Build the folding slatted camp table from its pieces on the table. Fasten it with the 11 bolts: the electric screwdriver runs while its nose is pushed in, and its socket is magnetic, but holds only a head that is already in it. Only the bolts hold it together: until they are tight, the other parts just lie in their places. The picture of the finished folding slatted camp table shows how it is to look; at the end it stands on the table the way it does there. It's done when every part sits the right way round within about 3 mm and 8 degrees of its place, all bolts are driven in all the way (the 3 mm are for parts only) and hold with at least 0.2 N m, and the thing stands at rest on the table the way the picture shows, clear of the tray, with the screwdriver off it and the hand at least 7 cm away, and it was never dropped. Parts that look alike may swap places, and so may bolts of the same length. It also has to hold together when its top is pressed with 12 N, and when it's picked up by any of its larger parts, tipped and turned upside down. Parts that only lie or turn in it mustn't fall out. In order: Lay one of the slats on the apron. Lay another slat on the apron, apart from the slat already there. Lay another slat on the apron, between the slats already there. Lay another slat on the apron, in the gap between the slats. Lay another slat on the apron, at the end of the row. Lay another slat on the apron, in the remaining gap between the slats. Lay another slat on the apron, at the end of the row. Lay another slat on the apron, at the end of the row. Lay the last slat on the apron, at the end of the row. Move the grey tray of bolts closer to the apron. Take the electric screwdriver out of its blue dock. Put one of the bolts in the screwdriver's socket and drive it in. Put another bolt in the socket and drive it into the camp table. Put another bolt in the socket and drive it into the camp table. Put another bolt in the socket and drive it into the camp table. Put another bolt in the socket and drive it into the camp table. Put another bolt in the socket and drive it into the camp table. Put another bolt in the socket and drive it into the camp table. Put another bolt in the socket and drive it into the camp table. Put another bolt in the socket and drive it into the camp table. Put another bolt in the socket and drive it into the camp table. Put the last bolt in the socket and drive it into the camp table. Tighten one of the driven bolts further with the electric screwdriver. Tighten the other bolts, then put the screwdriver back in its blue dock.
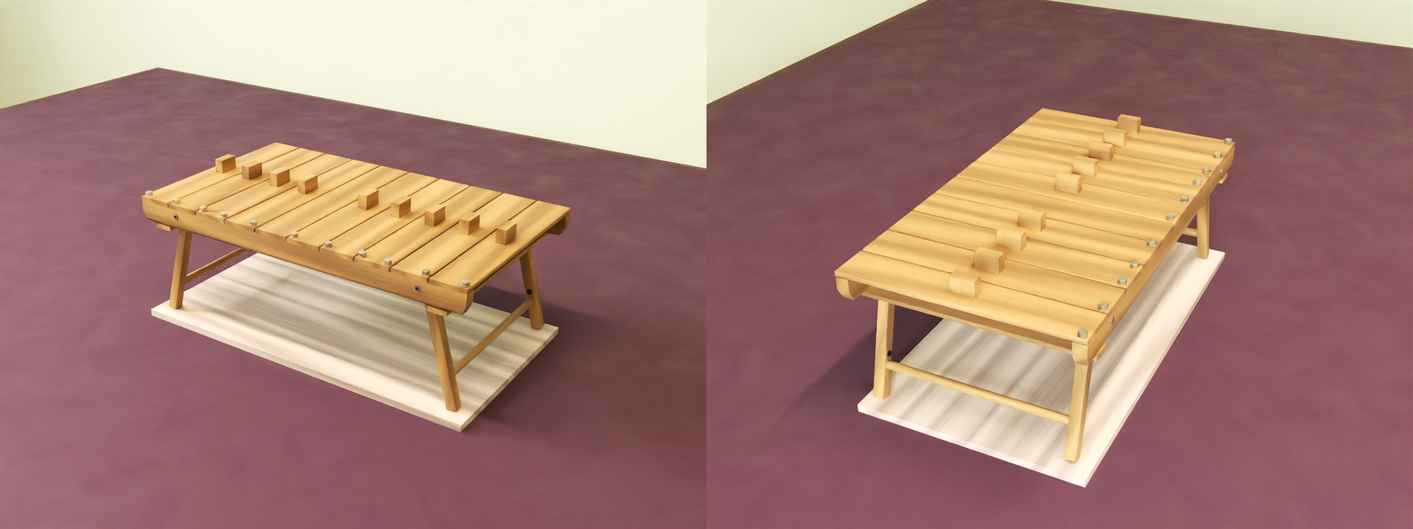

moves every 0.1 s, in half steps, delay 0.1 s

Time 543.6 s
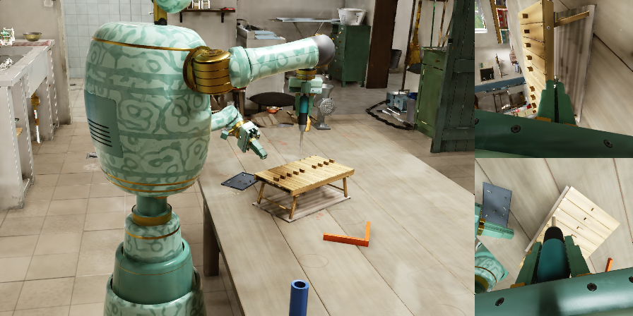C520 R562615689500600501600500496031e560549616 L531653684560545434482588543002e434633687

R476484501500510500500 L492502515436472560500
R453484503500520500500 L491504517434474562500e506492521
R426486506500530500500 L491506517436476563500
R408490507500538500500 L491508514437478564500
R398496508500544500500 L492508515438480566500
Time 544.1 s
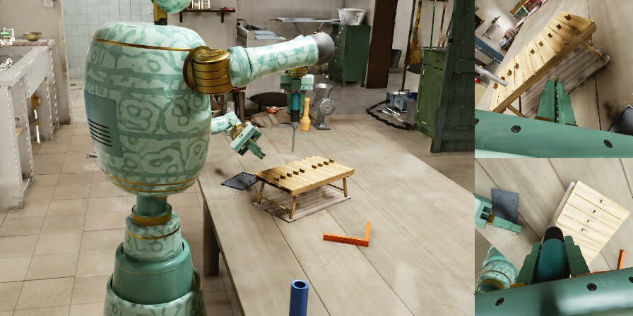C520 R553612689500600501598500482031e559547617 L529654688556533424431570479002e436631694

R404504508500542500500 L492512515443484562500
R412508506500538503500 L494518511449488556500
R431510505500530503500 L494522508462490544500
R452512504500522500500 L494518505476494528500
R474508502500512500500 L497510503490498512500
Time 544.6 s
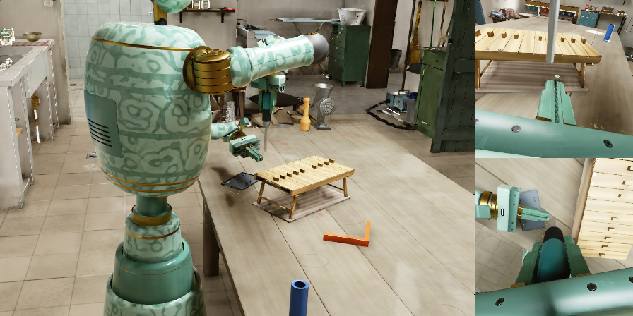C520 R528614691500600501585500447031e556550625 L527659692553521418416504447002e438627701

R490502501 L499506501497500506500
hold
hold
L499498499
hold
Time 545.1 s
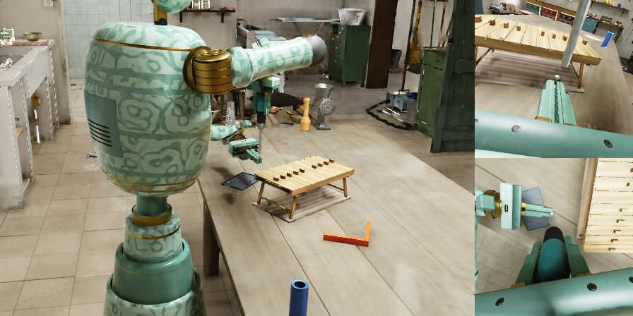C520 R526615691500600501583500444031e556550626 L527660692552520417416500446002e439627702

hold
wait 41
R500500500
R500504503
R500508506
R500510508501500499500
